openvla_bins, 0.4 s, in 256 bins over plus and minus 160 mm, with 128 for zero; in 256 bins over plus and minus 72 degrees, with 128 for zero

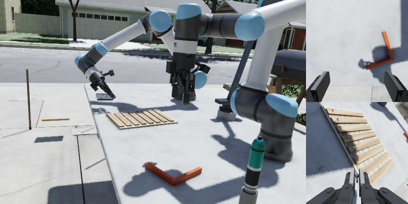R -223 -39 1412, 66 69 -28, -8 -30 -95, 6. L 91 -16 888, -7 96 26, 31 27 -91, 85. Camera 443, 7 -96 -26

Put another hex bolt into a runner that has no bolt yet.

144 149 89 155 159 100 0 128 128 128 128 128 128 255
